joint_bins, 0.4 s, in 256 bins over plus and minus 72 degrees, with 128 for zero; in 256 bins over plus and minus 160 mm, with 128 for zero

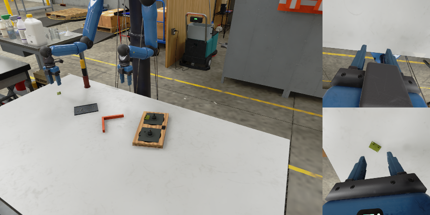R joints 7 22 77 0 -100 -16, 565 -272 92, 0 1 -100, -15 99 1, 56. L joints -3 -11 123 0 -111 0, 361 200 124, 2 0 -100, -6 -100 0, 52. Torso joints 718. Base. Camera 1399 1047 791, -73 -40 -55, -49 87 1

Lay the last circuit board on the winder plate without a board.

128 127 120 128 135 66 59 128 128 128 128 128 128 141 128 128 128 128
